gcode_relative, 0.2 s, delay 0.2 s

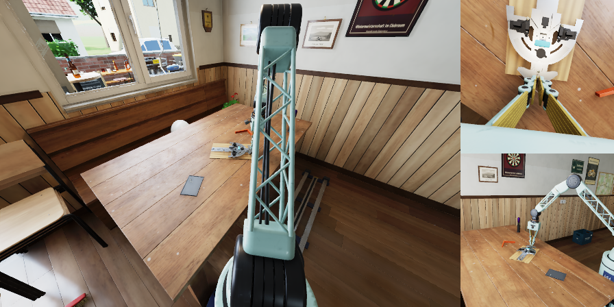R 418 -747 812, 7 -1 -100, 51 -86 5, 6. Base. Head -56 37. Camera 28 138 1456, 45 -67 -60, -83 -56 0

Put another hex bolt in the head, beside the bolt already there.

G91 G1 X0.0 Y0.0 Z-0.9 A0.0 B0.0 C0.0 S0.0
